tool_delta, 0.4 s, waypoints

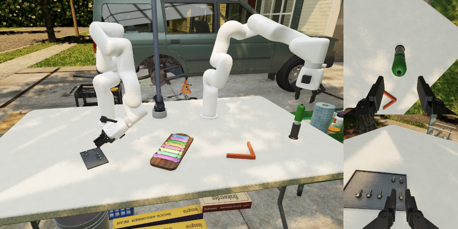R -358 553 904, -76 45 -47, -57 -12 81, 17. L 674 361 1015, 0 100 0, 64 0 -77, 60. Camera 1360, 0 41 91, 100 0 0

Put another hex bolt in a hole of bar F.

R490501518500500501500 L500500500
